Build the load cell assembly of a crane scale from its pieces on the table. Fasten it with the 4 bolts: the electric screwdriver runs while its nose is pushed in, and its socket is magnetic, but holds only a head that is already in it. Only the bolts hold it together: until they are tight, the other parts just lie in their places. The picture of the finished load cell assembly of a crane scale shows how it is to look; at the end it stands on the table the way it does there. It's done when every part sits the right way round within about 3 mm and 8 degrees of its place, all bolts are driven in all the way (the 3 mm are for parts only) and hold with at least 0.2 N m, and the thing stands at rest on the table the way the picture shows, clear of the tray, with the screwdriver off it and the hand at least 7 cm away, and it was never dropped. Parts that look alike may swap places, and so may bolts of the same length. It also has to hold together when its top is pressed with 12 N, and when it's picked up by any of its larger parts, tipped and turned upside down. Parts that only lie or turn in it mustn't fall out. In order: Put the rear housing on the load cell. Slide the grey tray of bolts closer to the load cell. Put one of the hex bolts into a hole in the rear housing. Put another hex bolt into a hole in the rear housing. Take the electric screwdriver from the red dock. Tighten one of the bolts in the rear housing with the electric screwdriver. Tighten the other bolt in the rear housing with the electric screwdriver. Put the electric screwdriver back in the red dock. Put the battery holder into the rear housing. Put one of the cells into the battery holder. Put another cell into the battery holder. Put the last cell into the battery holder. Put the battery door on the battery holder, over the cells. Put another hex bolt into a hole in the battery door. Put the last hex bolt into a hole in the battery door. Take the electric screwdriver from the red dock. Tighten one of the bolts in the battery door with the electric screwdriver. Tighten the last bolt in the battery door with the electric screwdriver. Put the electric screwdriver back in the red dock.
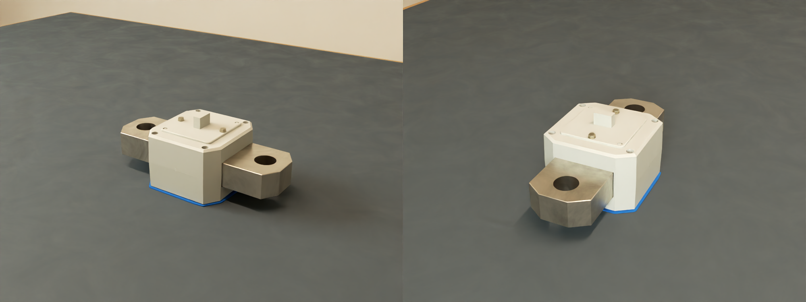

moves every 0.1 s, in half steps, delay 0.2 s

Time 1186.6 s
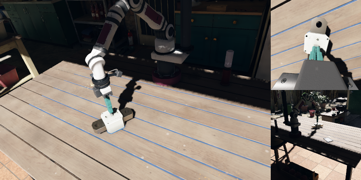C536 R456638407501600499449501586015

hold
hold
hold
hold
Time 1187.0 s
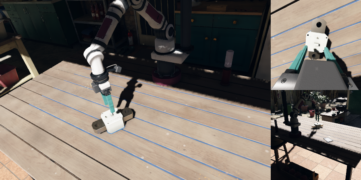C536 R456634407501600499449501586055

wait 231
R507498496499496502500
R520498489499488502500
R537494482499478504500
R549490477496470505500
R557490475494466505500
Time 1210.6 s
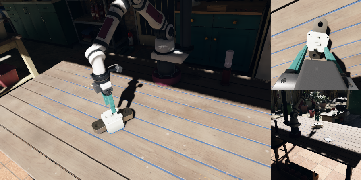C536 R459634405500600499444501583055

R562490473494462505500
R566492474494462505500
R570492477494462505500
R571492478493462504500
